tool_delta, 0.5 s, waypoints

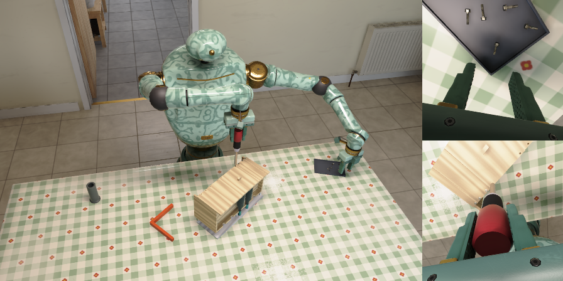R 117 973 1102, 0 100 -1, -98 0 -19, 36. L 659 1275 1223, -1 100 1, 89 0 45, 44. Base. Camera 1318, 1 67 74, 100 -1 0

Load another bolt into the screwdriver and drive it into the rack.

R500500507500500500464 L500500500 B500500500
